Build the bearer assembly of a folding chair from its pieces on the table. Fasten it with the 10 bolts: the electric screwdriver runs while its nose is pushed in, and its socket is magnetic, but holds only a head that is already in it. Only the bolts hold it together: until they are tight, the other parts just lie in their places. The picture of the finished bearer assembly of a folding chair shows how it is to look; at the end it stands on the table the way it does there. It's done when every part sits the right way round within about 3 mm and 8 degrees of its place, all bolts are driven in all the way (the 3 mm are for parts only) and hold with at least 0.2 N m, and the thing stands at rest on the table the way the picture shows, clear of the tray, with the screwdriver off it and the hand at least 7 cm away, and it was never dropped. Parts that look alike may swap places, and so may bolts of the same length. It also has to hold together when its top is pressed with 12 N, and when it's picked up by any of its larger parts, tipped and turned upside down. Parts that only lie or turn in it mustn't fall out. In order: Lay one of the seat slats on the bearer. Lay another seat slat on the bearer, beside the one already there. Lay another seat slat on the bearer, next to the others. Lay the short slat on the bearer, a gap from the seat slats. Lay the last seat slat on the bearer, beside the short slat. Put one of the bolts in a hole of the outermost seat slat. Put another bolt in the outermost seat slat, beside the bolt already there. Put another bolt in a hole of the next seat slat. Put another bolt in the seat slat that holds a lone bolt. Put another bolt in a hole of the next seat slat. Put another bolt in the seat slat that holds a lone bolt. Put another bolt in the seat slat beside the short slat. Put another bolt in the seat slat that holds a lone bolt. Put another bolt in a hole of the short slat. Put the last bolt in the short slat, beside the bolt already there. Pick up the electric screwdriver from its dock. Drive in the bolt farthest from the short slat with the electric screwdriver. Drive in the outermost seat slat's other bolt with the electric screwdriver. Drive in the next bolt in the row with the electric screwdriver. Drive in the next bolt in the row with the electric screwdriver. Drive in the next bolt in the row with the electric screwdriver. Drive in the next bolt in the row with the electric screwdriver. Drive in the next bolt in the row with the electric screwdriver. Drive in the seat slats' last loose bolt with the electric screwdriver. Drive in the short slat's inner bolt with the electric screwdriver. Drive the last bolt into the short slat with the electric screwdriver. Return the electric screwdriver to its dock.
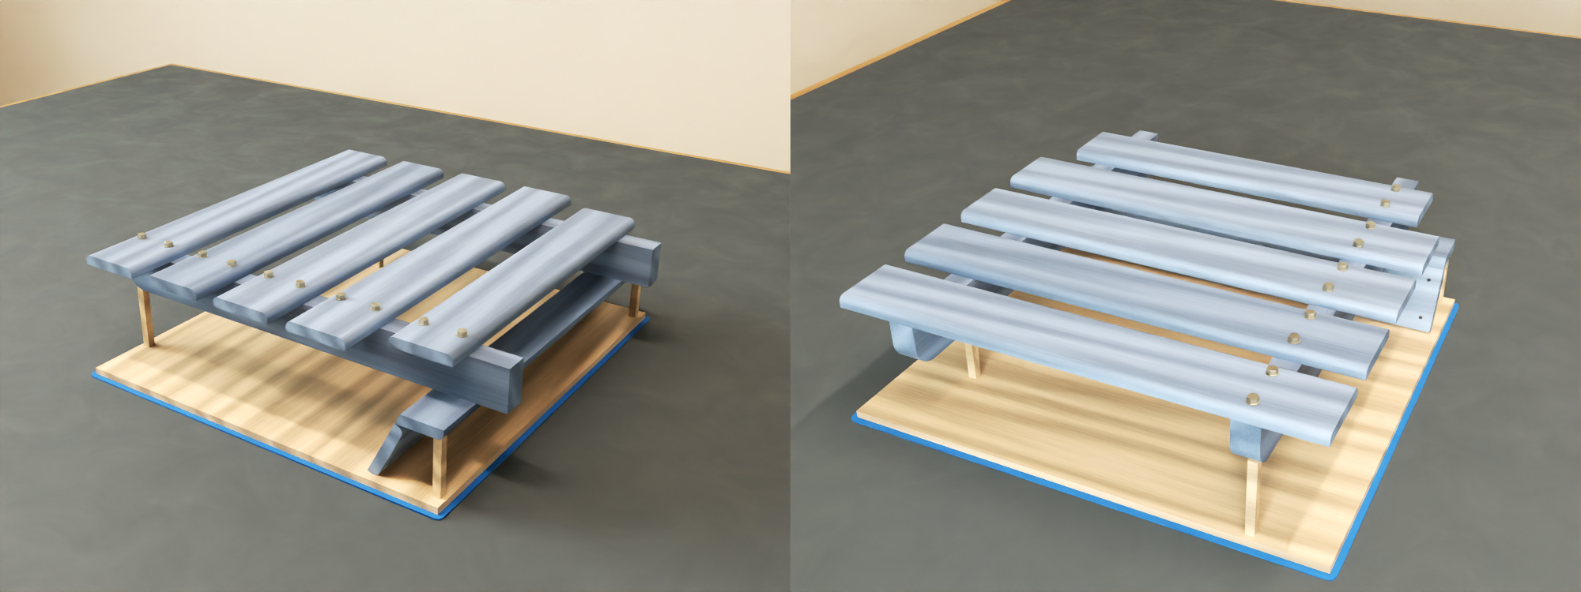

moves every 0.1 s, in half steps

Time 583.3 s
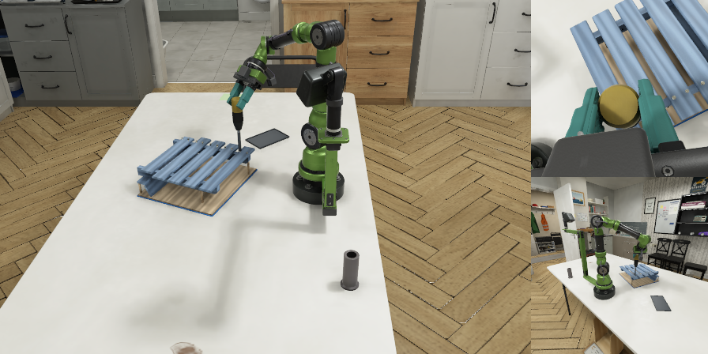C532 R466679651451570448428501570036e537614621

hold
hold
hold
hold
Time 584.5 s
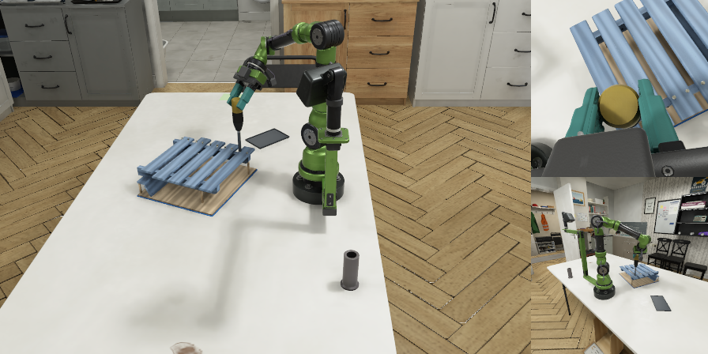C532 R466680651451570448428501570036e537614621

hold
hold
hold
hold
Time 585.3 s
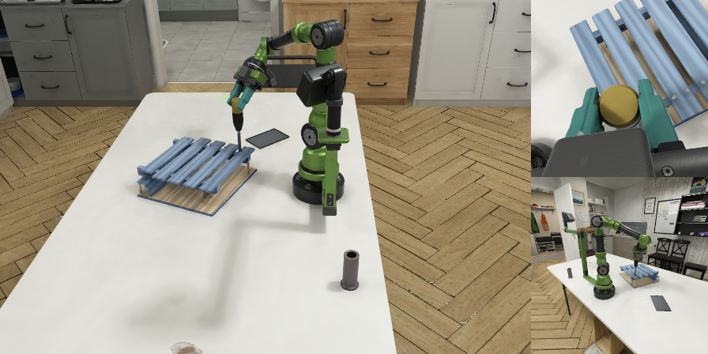C532 R466680651451570448428501570036e537614621

hold
R502508500
hold
R500510500
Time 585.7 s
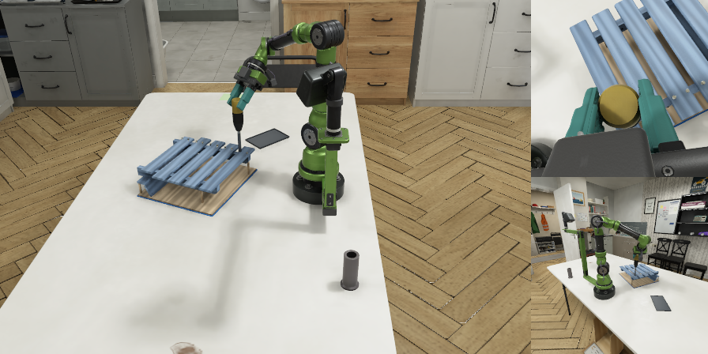C532 R466680651450570448428500570036e537614621

hold
hold
hold
hold
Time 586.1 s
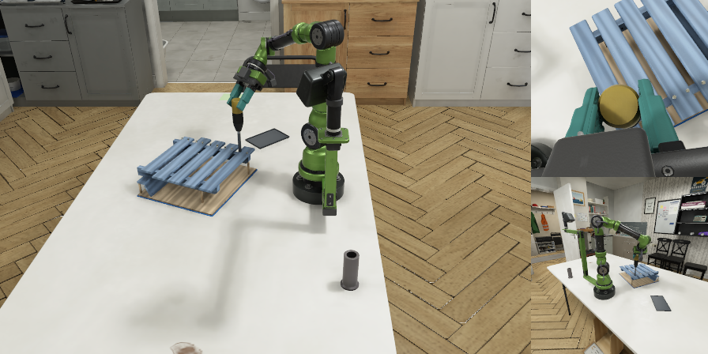C532 R466680651451570448428501570036e537614621

hold
hold
hold
R502508500
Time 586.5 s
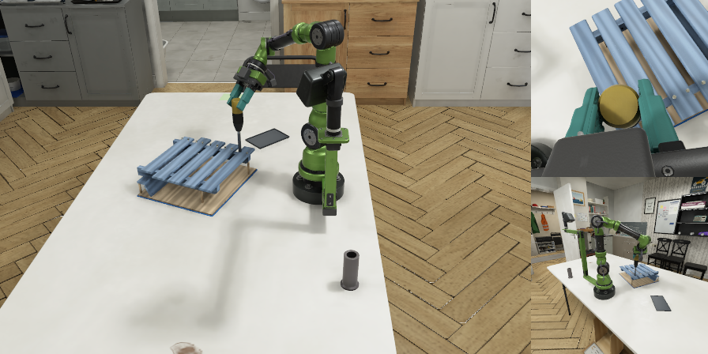C532 R466680651451570448428501570036e537614621

hold
hold
hold
hold
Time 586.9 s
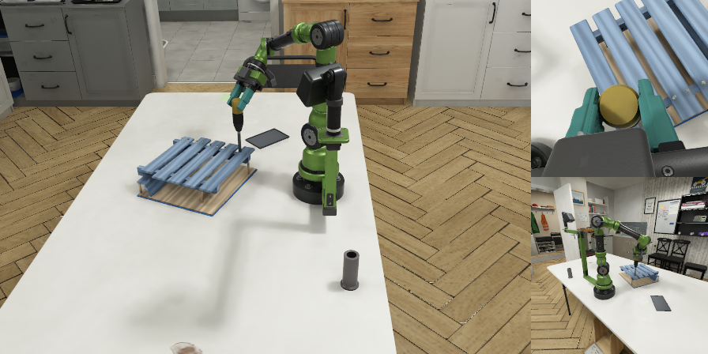C532 R466681651451570448428500569036e537614621

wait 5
R500510500
hold
R500508500
R500500500
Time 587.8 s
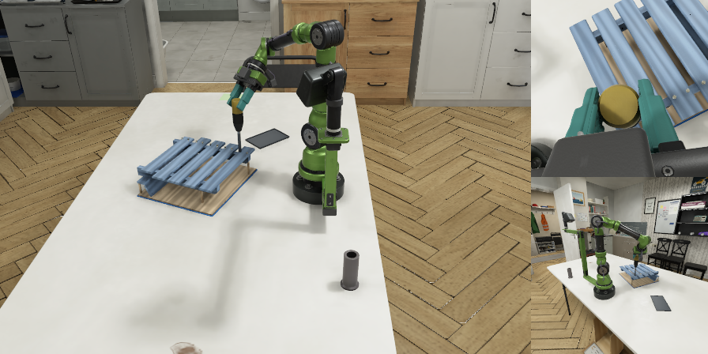C532 R466681651450570448428500570036e537614621

R500490500
R498486500
R495484503
R487480507
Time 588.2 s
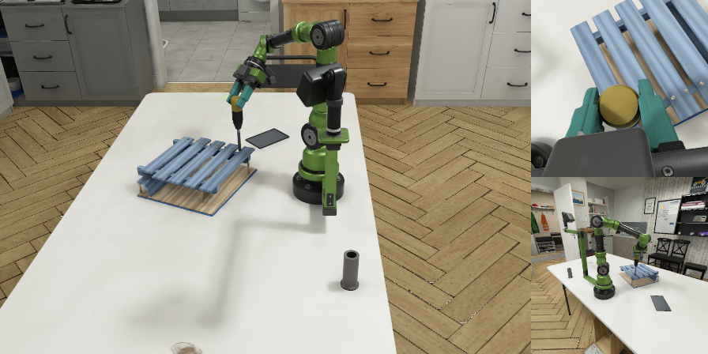C532 R466678652451570449428500569036e537614621

R478484511
R474492514
R474496514
R482500510
